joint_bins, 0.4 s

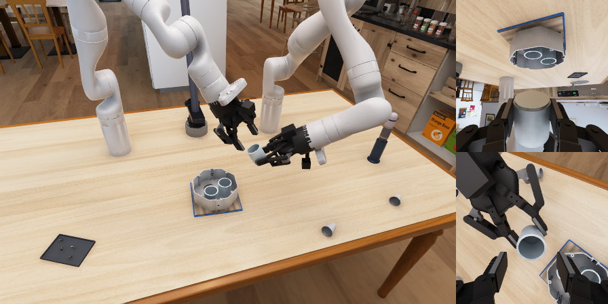R joints 24 20 -19 105 -15 27 1, 435 68 1006, 22 49 -84, 54 -78 -31, 61. L joints 0 44 4 93 -50 84 -36, 458 120 946, -35 -75 -55, 91 -42 0, 42. Camera 1028 -170 1438, -76 24 -61, 28 96 2

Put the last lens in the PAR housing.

131 130 130 128 130 124 127 181 128 128 128 128 128 128 128 90
